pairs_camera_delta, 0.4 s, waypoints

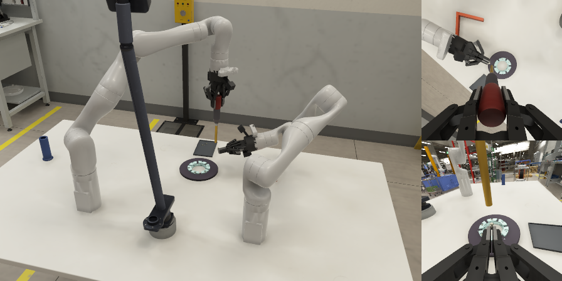R 58 43 1728, -97 24 2, -8 -40 91, 2. L 28 -162 1605, -3 87 50, -81 27 -52, 34. Camera 991, 2 -87 -49

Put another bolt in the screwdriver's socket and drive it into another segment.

R: position x=-7 y=+2 z=-1 rotation rx=+5.8 ry=-2.8 rz=+2.2 grip=-2 | L: position x=+4 y=+16 z=+10 rotation rx=+0.0 ry=+0.1 rz=-0.2 grip=-10
